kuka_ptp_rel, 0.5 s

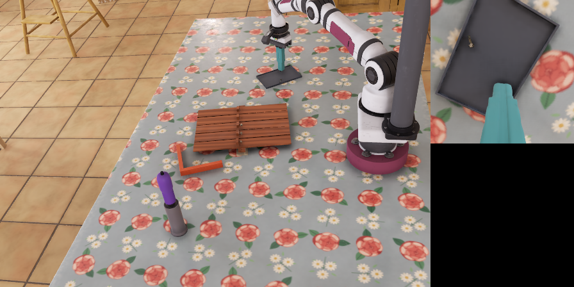R joints 54 73 40 -22 79 48, 330 -456 24, 0 1 -100, 82 -57 0, 0. Camera 111 1071 959, 26 -73 -64, -97 -22 -14

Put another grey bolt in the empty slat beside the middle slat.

PTP_REL {A1 -0.03, A2 0.44, A3 -0.48, A4 -0.02, A5 0.04, A6 0.01}
